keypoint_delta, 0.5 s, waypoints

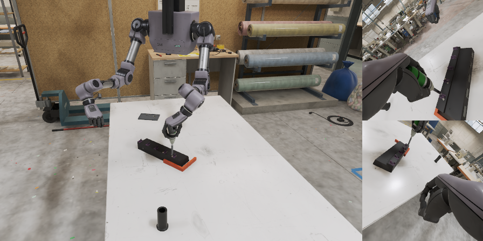R -453 688 1261, 0 100 1, 64 1 -77, 0, tips 15 41 108, 21 50 109, 5 44 70, -11 41 62, -27 38 56. L -33 644 1114, -3 100 1, 98 3 21, 29, tips 14 -24 124, 22 -68 125, 5 -68 126, -12 -43 56, -28 -40 51. Base. Camera 831, 1 45 89, 100 -2 0

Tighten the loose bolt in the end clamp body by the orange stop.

R500500500498500503503500496t500501500i500499500m500500500r500500500l500500500 L499505499486499496515500502t504467488i500515495m499517492r500500500l500500500
